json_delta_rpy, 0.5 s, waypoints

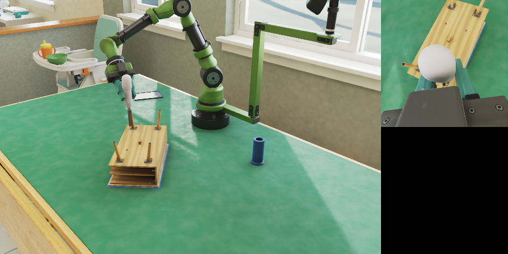R 396 -29 214, 12 70 -71, 98 -18 0, 33. Camera 1105 1139 717, -59 -68 -42, -76 66 0

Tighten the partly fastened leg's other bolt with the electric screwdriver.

{"arm": {"position": {"x": -0.8, "y": -0.4, "z": -8.7}, "grip": 0.00}}
